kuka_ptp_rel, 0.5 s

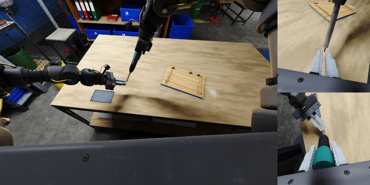R joints 121 11 -117 90 -43 38 -78, 537 -4 257, -10 38 -92, 97 -14 -17, 36. L joints 83 45 -110 113 -12 0 -106, 515 78 99, 22 -82 -53, -97 -26 0, 9. Torso joints 659. Base. Camera 121 -3 582, 54 -3 -84, -5 -100 0

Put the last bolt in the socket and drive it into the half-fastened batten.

R: PTP_REL {A1 2.43, A2 5.27, A3 -0.30, A4 4.25, A5 -3.88, A6 0.23, A7 4.95}
R: GRIP(0.7)
L: PTP_REL {A1 5.84, A2 4.17, A3 0.04, A4 4.28, A5 -10.01, A6 -0.28, A7 15.93}
L: GRIP(9.6)
